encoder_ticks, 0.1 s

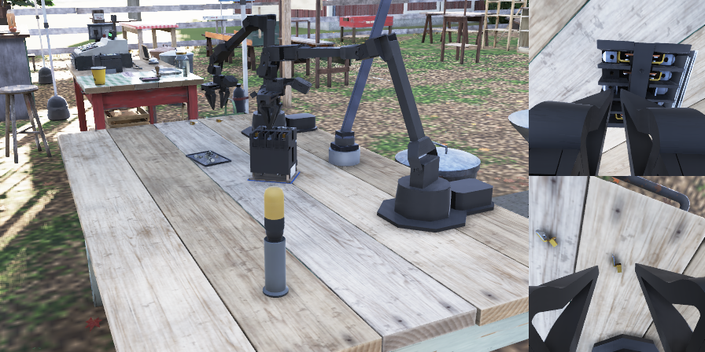R joints -69 -2 124 0 56 1, 173 -758 67, 1 -3 -100, -94 -35 0, 42. L joints 62 21 72 0 85 22, 279 54 163, 2 -2 -100, -65 -76 1, 8. Camera 897 1484 525, -36 -88 -31, -92 39 -2
1268,2023,3461,2048,2685,2059,42,2757,2290,2872,2045,3011,2297,8

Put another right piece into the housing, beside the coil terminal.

1268,2024,3461,2048,2685,2059,42,2757,2290,2871,2045,3011,2297,8
